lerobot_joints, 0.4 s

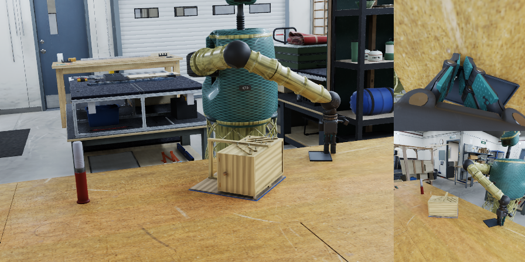R joints 101 -14 64 97 -75 -57 -156, 451 358 24, -11 4 -99, 98 -18 -12, 10. Torso joints 617. Base. Camera 2573 -239 626, -97 0 -22, 1 100 -5
{"j1.pos": 100.8, "j2.pos": -13.8, "j3.pos": 64.2, "j4.pos": 97.2, "j5.pos": -75.4, "j6.pos": -57.1, "j7.pos": -156.0, "grip.pos": 9, "t1.pos": 617.1, "forward.pos": 0.0, "left.pos": 0.0, "turn_left.pos": 0.0}

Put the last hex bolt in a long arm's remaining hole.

{"j1.pos": 102.6, "j2.pos": -14.1, "j3.pos": 64.2, "j4.pos": 98.2, "j5.pos": -75.7, "j6.pos": -56.8, "j7.pos": -152.7, "grip.pos": 18, "t1.pos": 617.2, "forward.pos": 0.1, "left.pos": 0.0, "turn_left.pos": 0.0}
